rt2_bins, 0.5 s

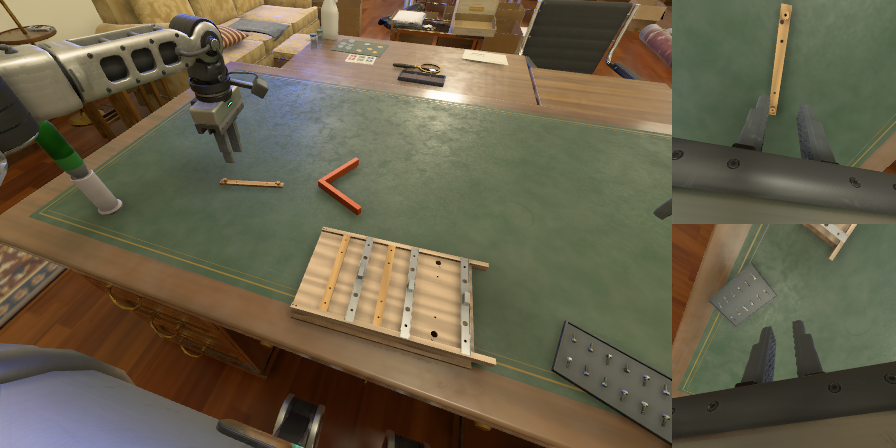R 390 -257 257, 0 1 -100, 70 71 1, 20. L 531 382 102, -1 0 -100, -99 -14 1, 30. Base. Head 17 50. Camera 114 22 462, 61 19 -77, 29 -96 0

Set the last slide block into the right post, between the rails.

0 128 128 128 127 128 127 210 136 135 97 129 129 141 186 128 128 128 128 128
